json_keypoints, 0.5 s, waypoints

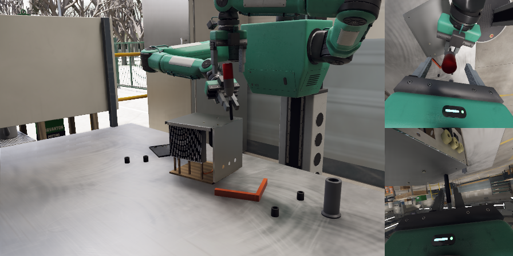R 501 107 234, 35 79 -51, -91 42 2, 24. L 505 97 355, 0 -1 -100, -94 33 0, 86. Camera 1343 864 438, -64 -73 -24, -75 67 -3
{"right": {"points": [459.3, 11.9, 294.4, 521.0, 97.5, 233.3, 481.3, 115.7, 234.3]}, "left": {"points": [505.5, 97.6, 475.0, 455.0, 114.5, 355.1, 555.0, 79.2, 354.9]}}

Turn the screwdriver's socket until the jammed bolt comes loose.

{"right": {"points": [440.2, 23.9, 293.0, 518.3, 94.3, 231.4, 483.5, 120.7, 232.8]}, "left": {"points": [505.2, 98.2, 472.6, 454.5, 115.1, 352.8, 554.5, 79.8, 352.4]}}
